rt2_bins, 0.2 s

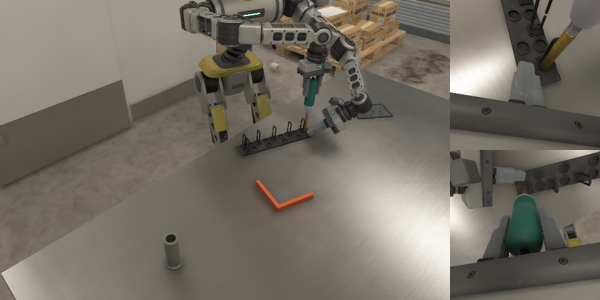R 464 66 941, 0 -1 -100, 1 -100 1, 36. L 495 72 781, -29 -75 -60, -93 37 -2, 0. Base. Camera 1400 -678 1590, -72 32 -62, 40 92 0

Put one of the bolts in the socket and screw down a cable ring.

0 128 128 125 128 127 128 195 128 128 128 128 128 128 255 128 128 128
